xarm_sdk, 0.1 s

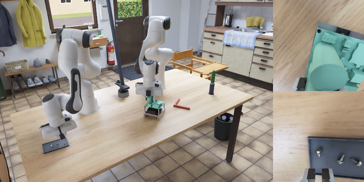R 369 -657 50, 2 11 -99, -11 -99 -11, 10. L 406 -12 133, 0 0 -100, 72 69 0, 34. Camera 1548 -870 845, -76 50 -41, 56 83 -3
right.set_servo_cartesian([368.5, -657.2, 50.4, -173.8, -0.2, -6.6])
right.set_gripper_position(105)
left.set_servo_cartesian([406.1, -12.5, 133.0, -179.9, 0.2, 133.8])
left.set_gripper_position(366)

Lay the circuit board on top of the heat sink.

right.set_servo_cartesian([368.7, -657.1, 50.4, -173.8, -0.3, -6.6])
right.set_gripper_position(106)
left.set_servo_cartesian([406.2, -12.6, 133.1, -180.1, -0.3, 133.8])
left.set_gripper_position(303)
